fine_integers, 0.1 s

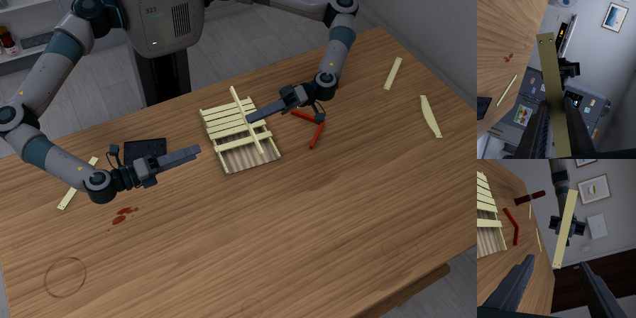R 656 -142 241, -1 100 -6, 43 6 90, 66. L 632 47 260, 0 -100 -8, 48 -7 88, 23. Base. Camera 1269 -336 1133, -50 27 -82, 46 89 2
65582,-14245,24127,-4452,-20369,-19197,6611,63166,4659,26027,16094,4076,-3820,2311,0,0,0

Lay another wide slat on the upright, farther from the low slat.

66073,-12224,24256,-5125,-19322,-19218,6610,63056,1595,25949,15396,4170,-4055,1927,0,-5,-2
